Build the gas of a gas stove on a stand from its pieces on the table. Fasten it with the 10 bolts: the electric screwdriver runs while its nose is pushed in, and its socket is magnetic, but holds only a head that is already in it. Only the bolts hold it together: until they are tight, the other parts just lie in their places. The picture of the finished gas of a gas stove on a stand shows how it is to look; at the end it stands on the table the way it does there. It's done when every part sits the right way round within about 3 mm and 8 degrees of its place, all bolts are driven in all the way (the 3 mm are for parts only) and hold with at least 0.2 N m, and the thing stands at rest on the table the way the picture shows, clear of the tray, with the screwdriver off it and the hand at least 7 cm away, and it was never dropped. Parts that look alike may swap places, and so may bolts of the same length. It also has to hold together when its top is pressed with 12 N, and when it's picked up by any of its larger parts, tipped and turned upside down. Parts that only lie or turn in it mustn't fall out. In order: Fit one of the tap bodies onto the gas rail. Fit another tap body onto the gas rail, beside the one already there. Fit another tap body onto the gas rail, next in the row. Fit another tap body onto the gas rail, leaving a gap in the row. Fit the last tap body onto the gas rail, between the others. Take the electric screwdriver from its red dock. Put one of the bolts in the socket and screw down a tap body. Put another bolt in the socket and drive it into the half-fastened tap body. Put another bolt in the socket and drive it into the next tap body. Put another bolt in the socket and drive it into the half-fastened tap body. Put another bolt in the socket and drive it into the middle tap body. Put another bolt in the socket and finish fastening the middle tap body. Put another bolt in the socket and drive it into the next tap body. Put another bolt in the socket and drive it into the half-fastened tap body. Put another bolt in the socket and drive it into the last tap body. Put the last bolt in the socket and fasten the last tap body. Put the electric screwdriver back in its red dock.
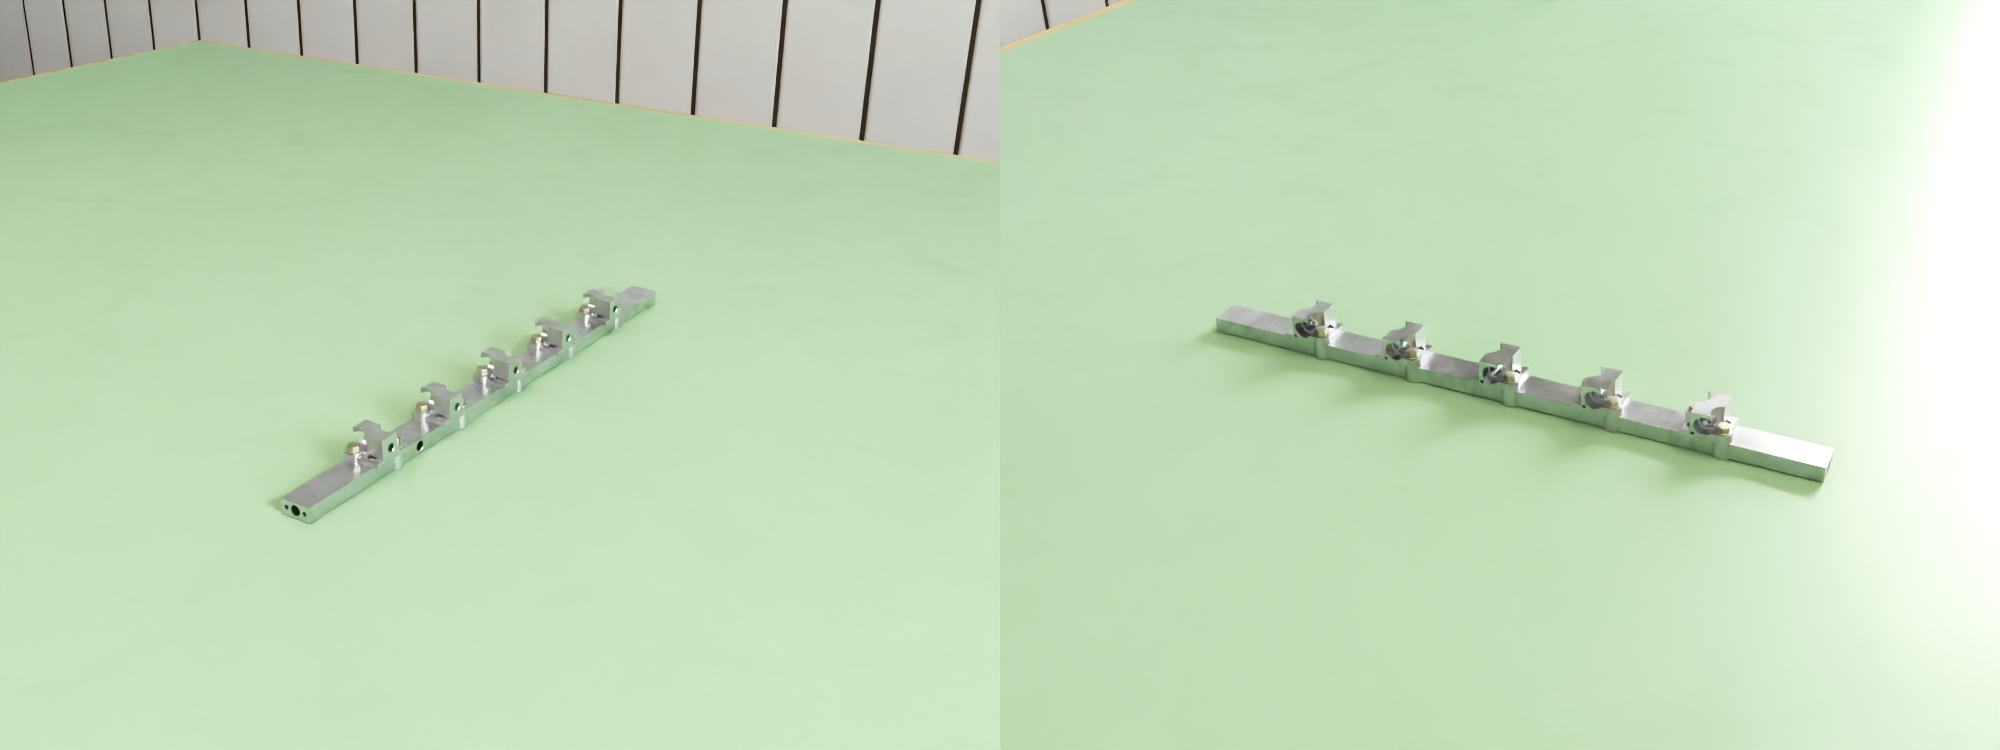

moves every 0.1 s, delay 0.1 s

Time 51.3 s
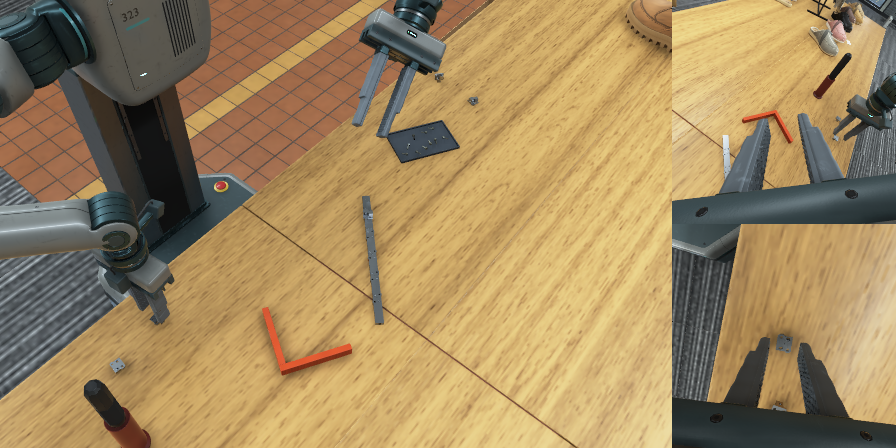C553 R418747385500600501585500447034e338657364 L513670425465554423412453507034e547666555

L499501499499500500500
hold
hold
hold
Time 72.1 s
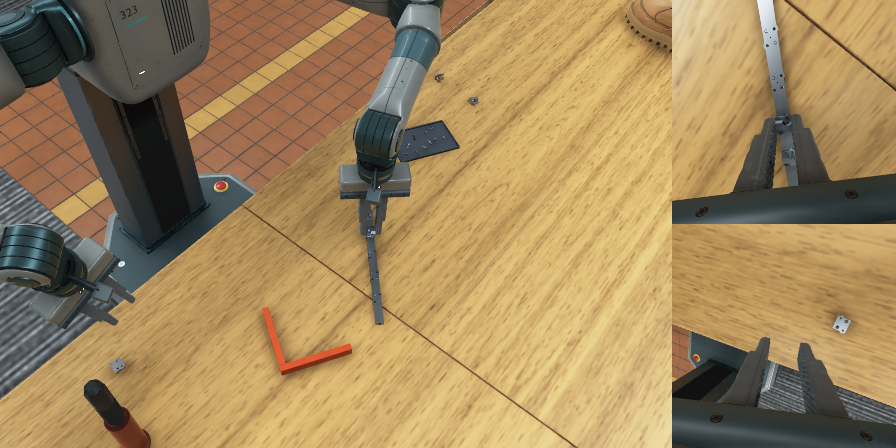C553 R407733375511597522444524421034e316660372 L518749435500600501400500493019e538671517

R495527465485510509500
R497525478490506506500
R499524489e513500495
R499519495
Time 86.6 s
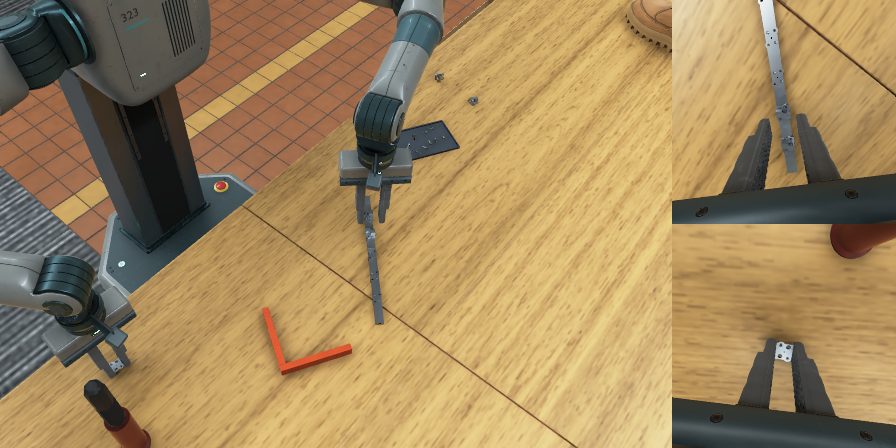C553 R404753361500600500430500428019e323662369 L517741436500600500400500493031e539665518

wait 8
R500497501 L499496500499499501500
R500494502 L497492499497499502500
R500489502 L494484496495498505504
R499482503 L491475491491497509500
R502475504501500499500 L487463486488496514497
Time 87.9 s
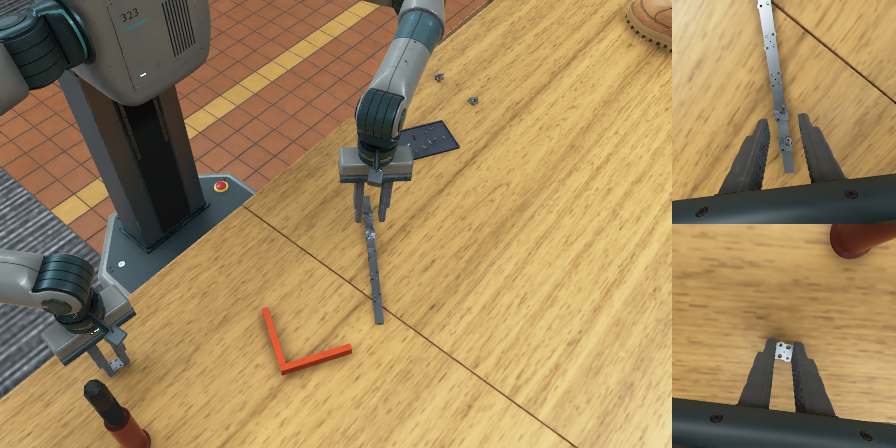C553 R404752361500600500430500428019e323662369 L516739435497600497400497492035e539665519

R507468506504499497500 L484452482484495518500
R516464509507498493500 L482443479482494521500
R526461513511497488500 L481438478481493523500
R536461518514496484500 L482435477481493524500
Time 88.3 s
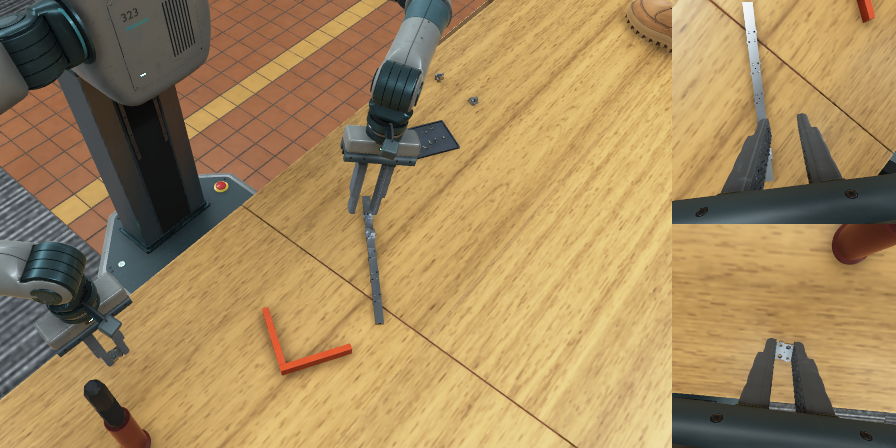C553 R407743362504600504431506428019e321660370 L512725429480596481403478489032e542665525

R544460522518495480500 L482434477481493525500
R549459525520494477500 L482432478481494525505
R553458527521494475500 L481432479481494526500
R553457528520494474500e507498497 L481431480481494526497
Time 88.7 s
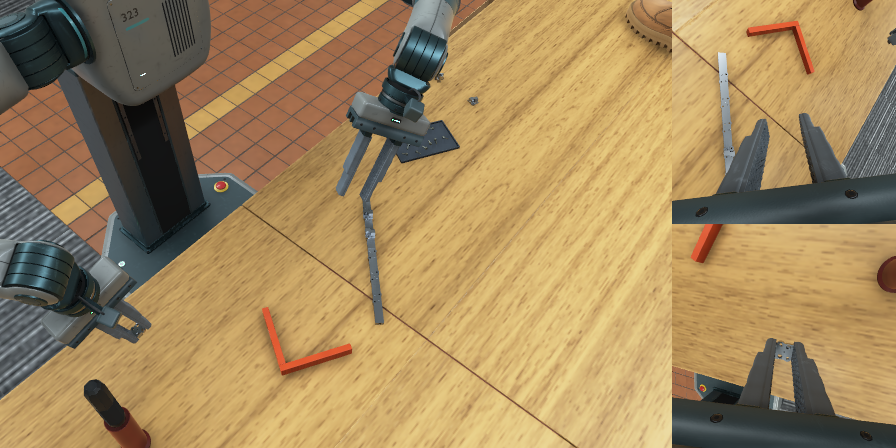C553 R420731369523595523439532428019e321660370 L506705422459583461413452489037e543666531

R553457528520494473500 L481429480481495527500
R553456528520495473500 L482429480482495526500
R554456527520495472500 L483429481482496526500
R553456526519496472500 L483434481484496524500
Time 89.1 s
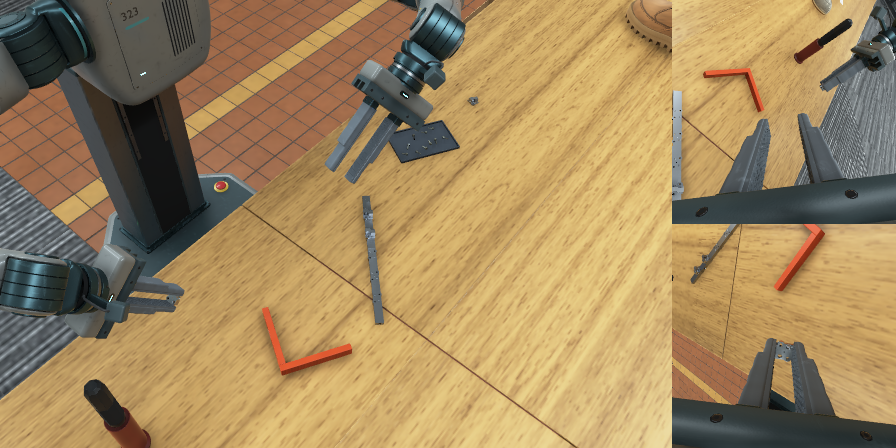C553 R436718377544578544456562435019e323659369 L501684416443560444429429496034e544670534

R551454525519496472500 L482444481486497522500
R549453524519497472500 L482459482489498517500
R548451524519497471500 L482475484492499512500
R548451523518498471500e523514492 L484487487495499507500
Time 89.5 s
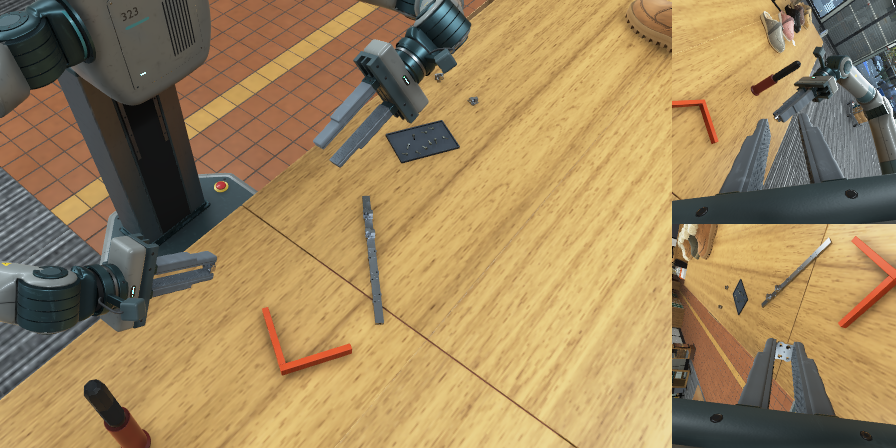C553 R451705385561552560480583448019e328662367 L496668409434538436446416505034e543675532

R547450523518498471500 L487495491
R547451522518499471500 L491498495
R548452522518499471500
R548452523518500471500
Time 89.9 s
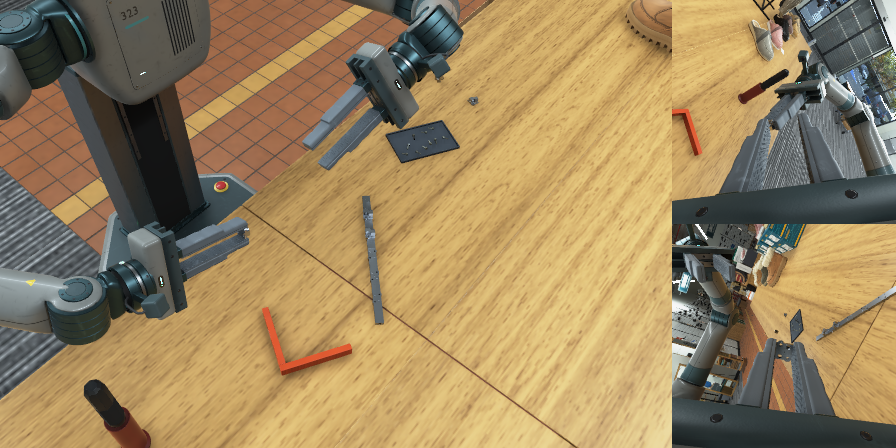C553 R466690392570520569507593465019e335666365 L492666406433534434450414507034e542677529

R547452522518500471500 L499499501
R544453521517501473500e544538495
R538457519516501475500
R531464516513502480500
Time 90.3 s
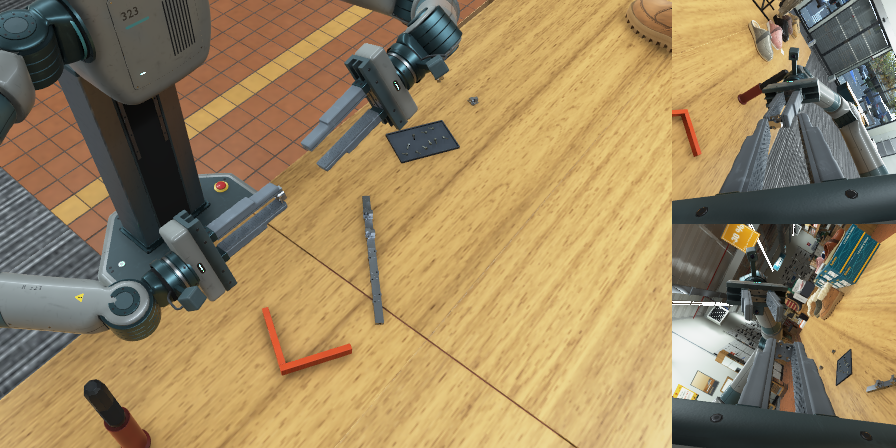C553 R480676398570487570535592482019e347676363 L492666406433533434450414508034e542677529

R523474512510501485500
R515483508507501490500
hold
hold
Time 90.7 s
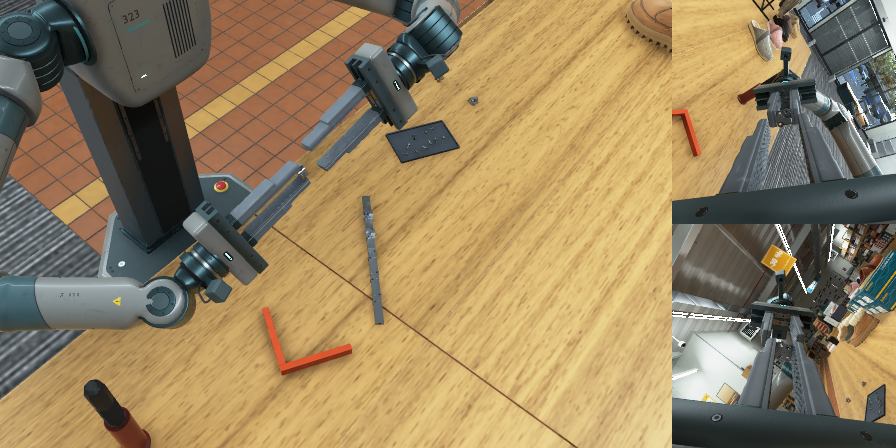C553 R487668401568469566549587491019e356685363 L492666406433533434450414508034e542677528

hold
hold
hold
hold
R500499502
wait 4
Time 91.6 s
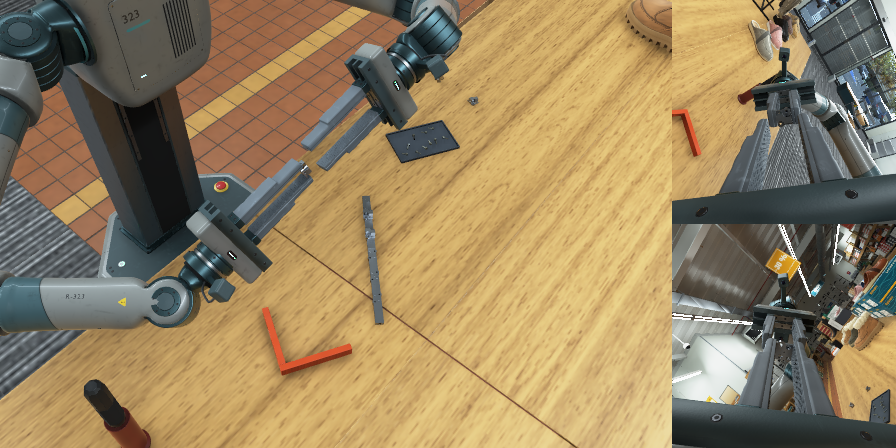C553 R488668401567467566550586492019e357687363 L492666406433533434450414508034e542677528

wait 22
L499499500
L497500498
L494501495
L490503493
L489503492
L490503492
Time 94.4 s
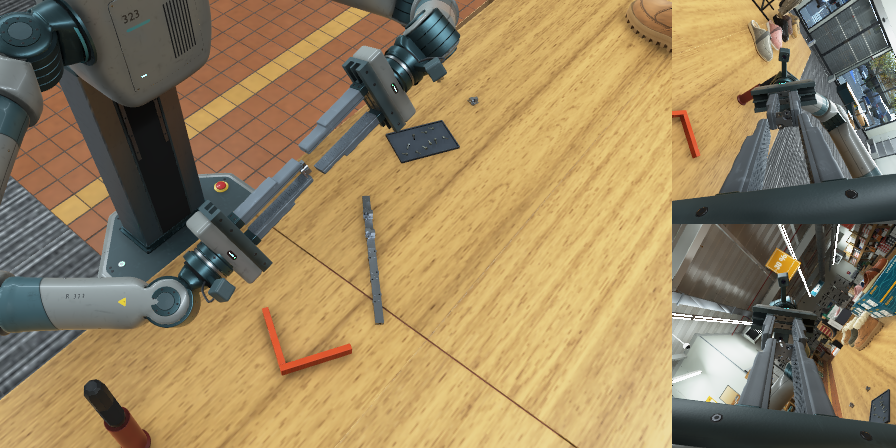C553 R488668401567467566550586492019e357687363 L491666404433533434450414508034e542678527

L493502494
hold
L498500499
hold
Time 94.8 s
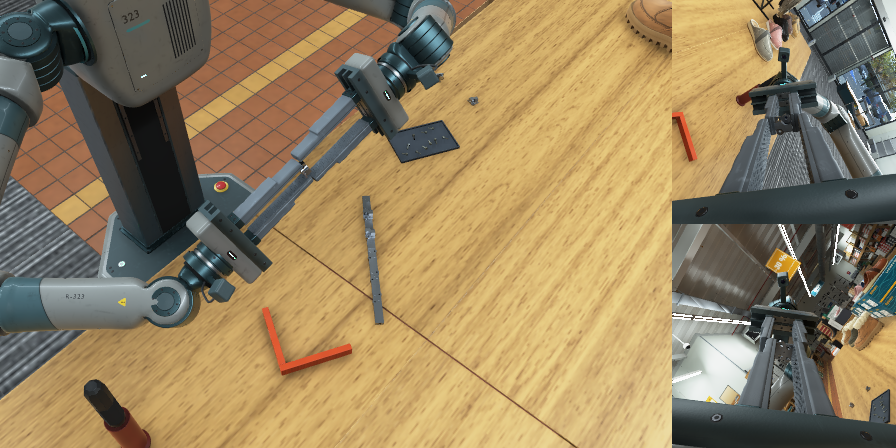C553 R488668401567467566550586492019e357687363 L488668402433533434450414508034e541678525

L499499501500500501466
hold
hold
L500498502500500500500
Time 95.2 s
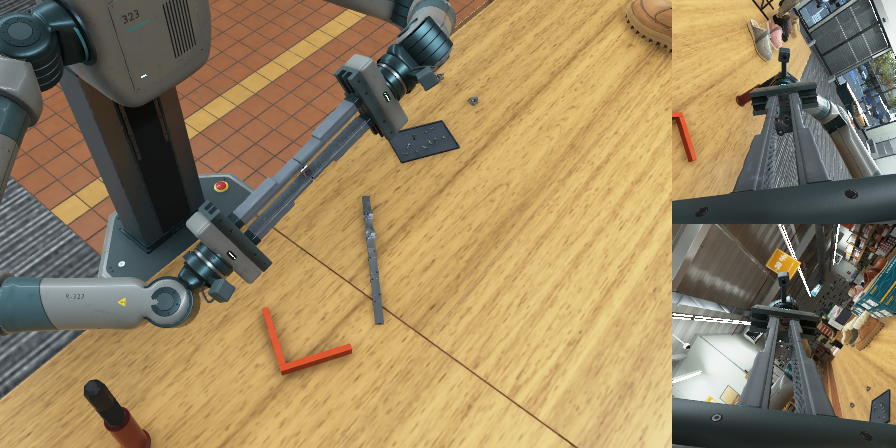C553 R488668401567467566550586492019e357686363 L488668402433533434450414507019e541678524

hold
hold
hold
L499499501
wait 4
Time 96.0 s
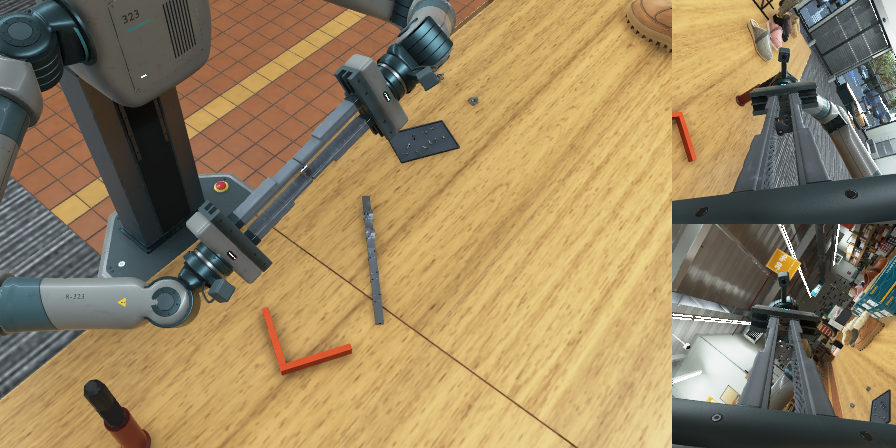C553 R488668401567467566550586493019e357687363 L488668402433533434450414507019e541678524

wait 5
R500499502499500500514
R500499502499500500513
hold
R500498503500500500500
L500499502
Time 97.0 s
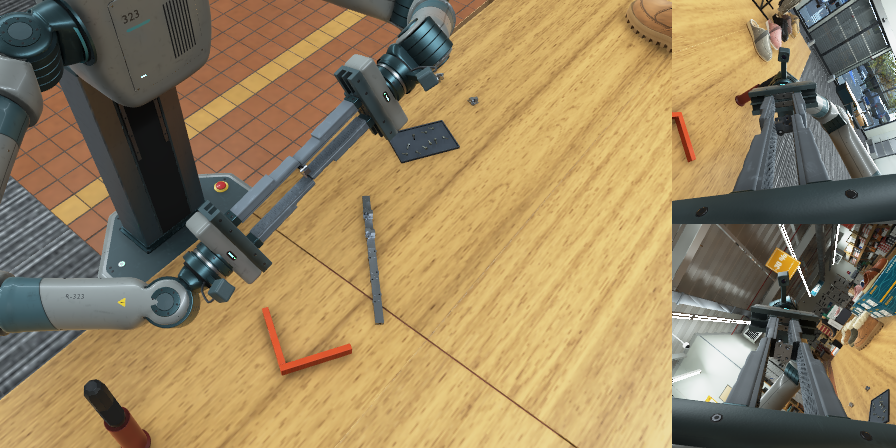C553 R488668401567467566550586492032e357686363 L488668402432533434450414507019e541678524

hold
R499499501
R498500500
R495502497 L501499502
R491504493 L503499505
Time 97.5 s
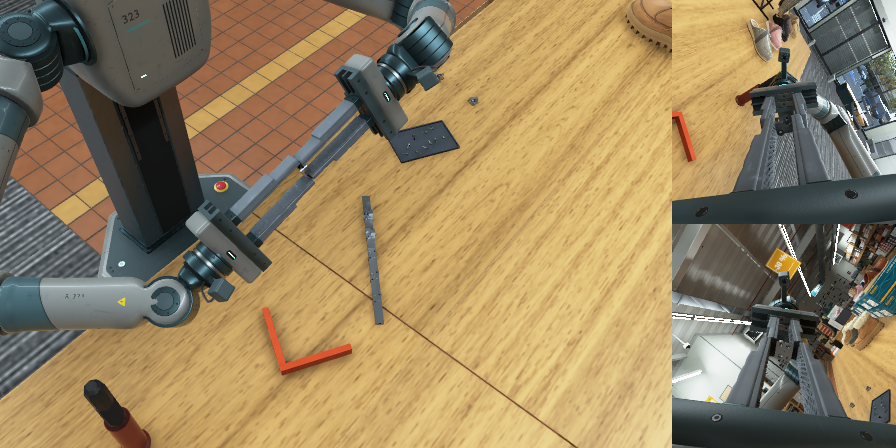C553 R488668401567467566550586492032e357687363 L488668402433533434450414507019e541678524

R487505490500500500504 L507501508501500498500
R486506489 L511508511503501495500
R487505490 L516519514506501490500
R489504492 L520534516510502485500
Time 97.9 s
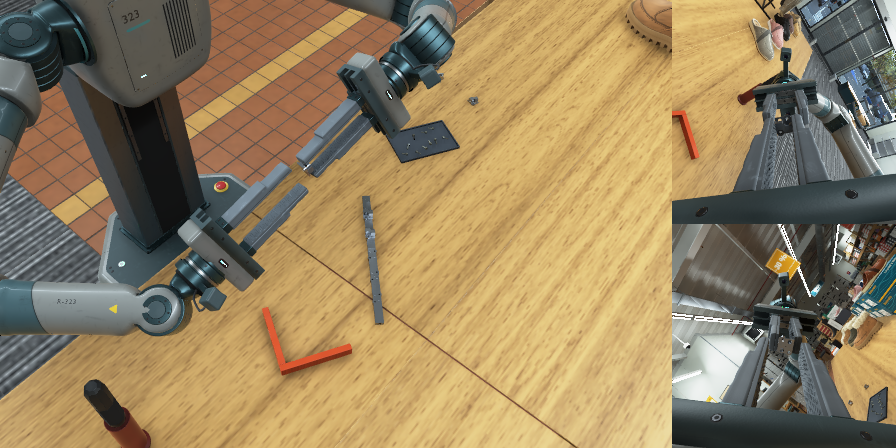C553 R484670398568467566550586492036e354687363 L489668403433535434449414507019e541677526

R492503495 L522549517513503480500
L522561518516504476500
R498500500499500500503 L524569518518505473500e499477494
L526573518519505471500
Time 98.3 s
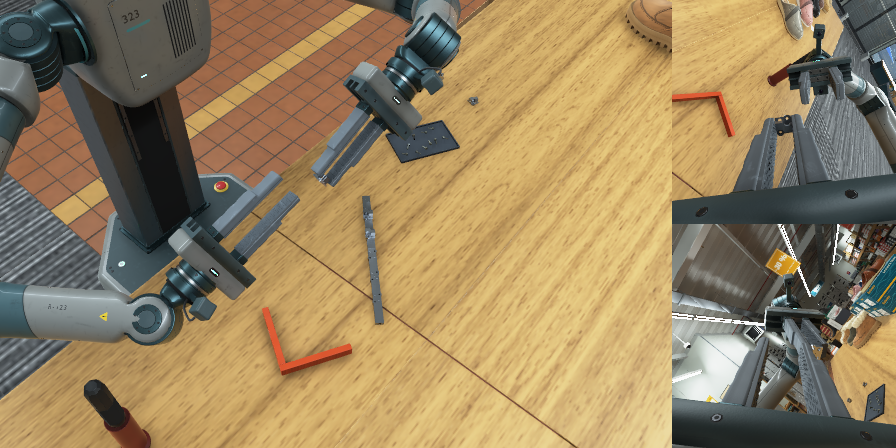C553 R482671396567467566550586492036e352687363 L495681407439553441435424499019e542673527

R500499501500500500495 L528574518520506470500
R500499502500500500500 L529574519520506471500
L529573521521507471500
L528570523521507472500
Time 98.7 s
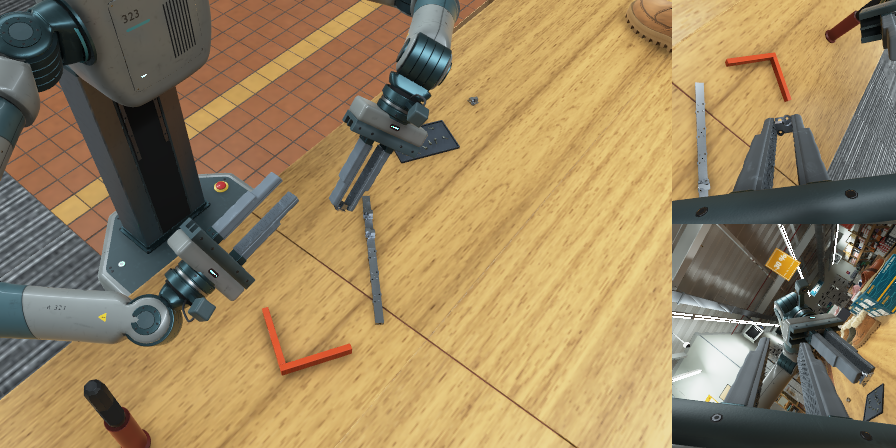C553 R482671396567467566550586492034e352687363 L503704412456579458415448490019e541667524

L527568523521508472500
L528566522521508473500
L526565520520507475500
L524562517518506479500
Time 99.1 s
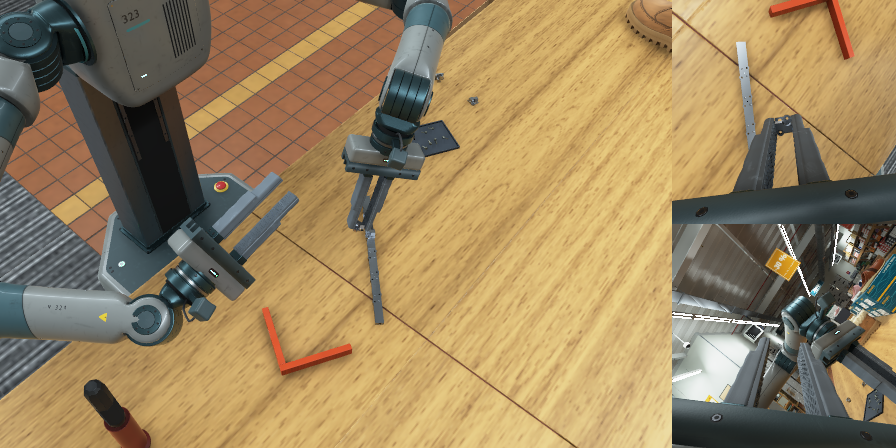C553 R482671396567467566550586492034e352687363 L511725419479596480403476489019e538665516

R500499501 L519554514514505483500
L512544510509503489500
L507533506505502493500
L503523503
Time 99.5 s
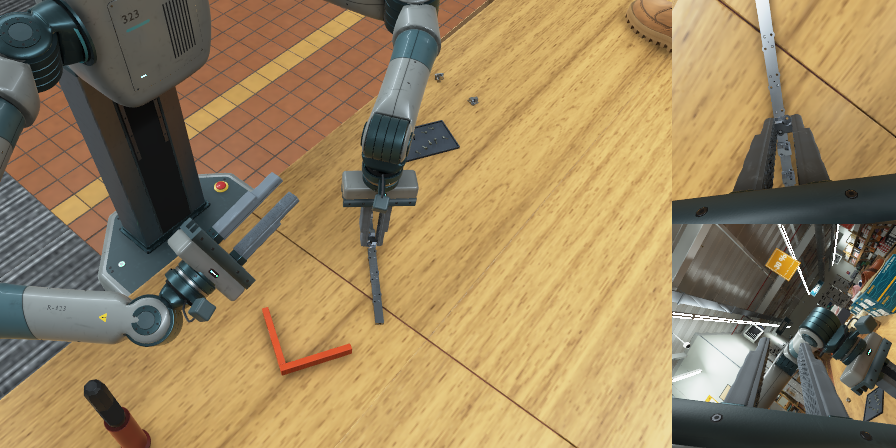C553 R482671396567467566550586492034e352687363 L518743423497600498400497493019e534667508

L501515501
hold
hold
hold
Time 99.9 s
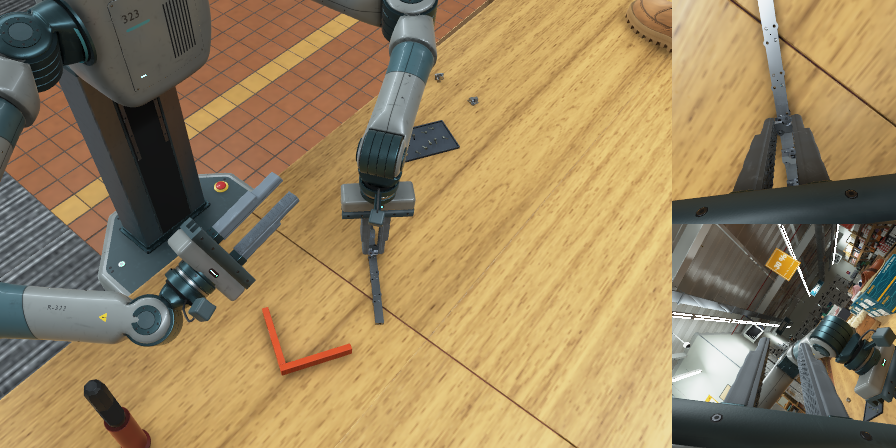C553 R482671396567467566550586492034e352687363 L519750423500600500400500493019e533670507

L500499502500500500500
hold
hold
L500499501
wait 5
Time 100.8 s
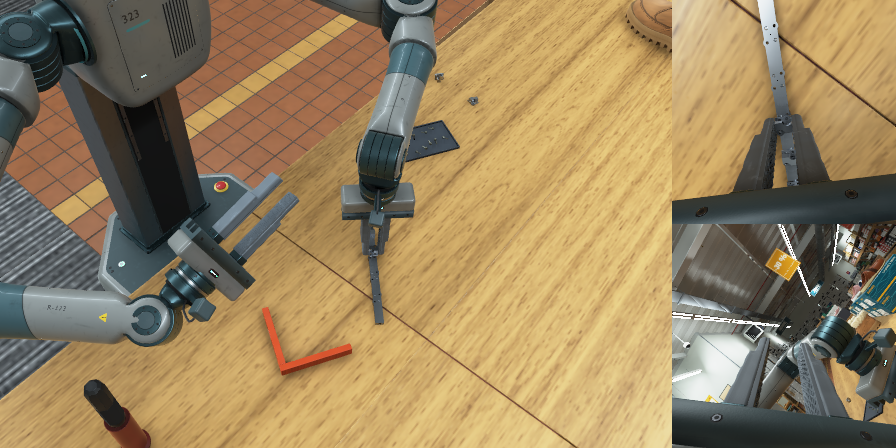C553 R482671396567467566550586492034e352687363 L519750423500600500400500493019e533670507

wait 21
L499500501
L499503501
L499506500499500500500
L499508500
L500507500
hold
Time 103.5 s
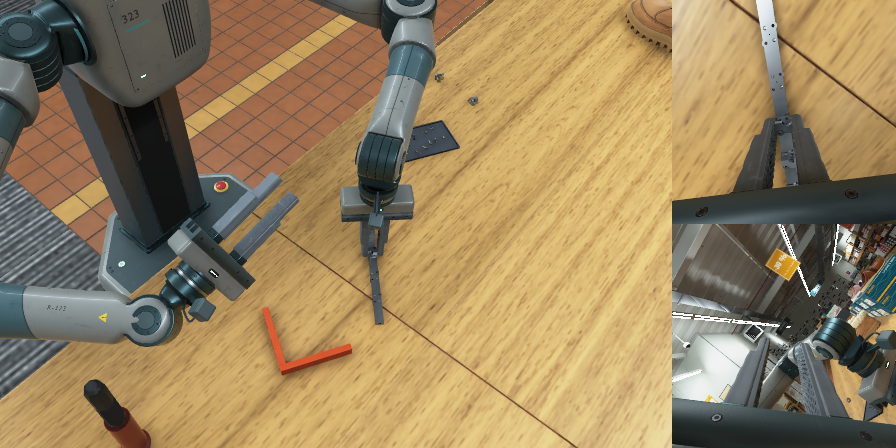C553 R482671396567467566550586492034e352687363 L518751423500600500400500493019e533671506

hold
hold
hold
hold
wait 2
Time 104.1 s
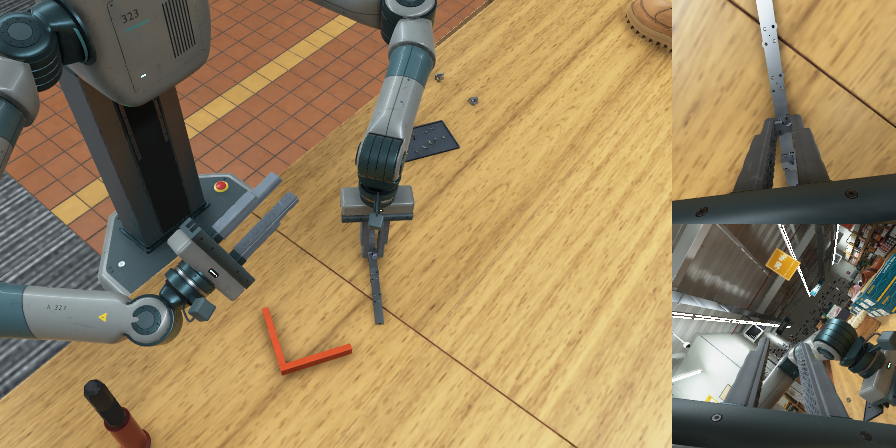C553 R482671396567467566550586492034e352687363 L518752423500600499400500493019e533672507

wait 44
L500503502500500500515
L500503502500500500512
hold
hold
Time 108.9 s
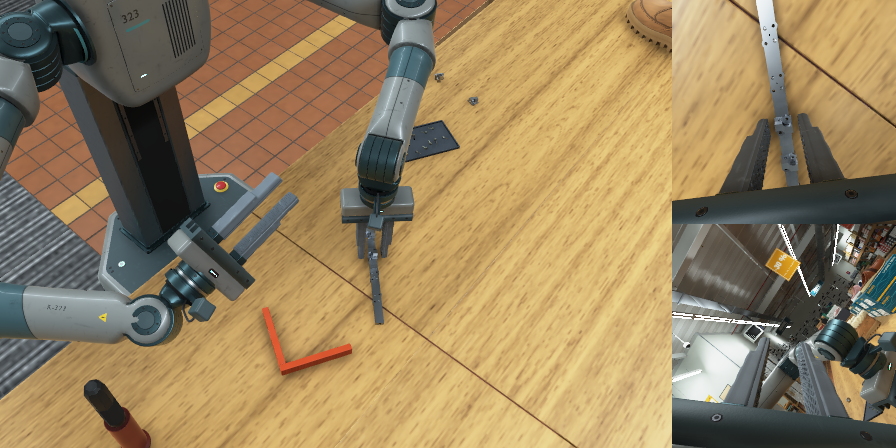C553 R482671396568467566550586492034e352687363 L518753423500600499400500493034e533672507

hold
L499499501
hold
L500498501
L500494501
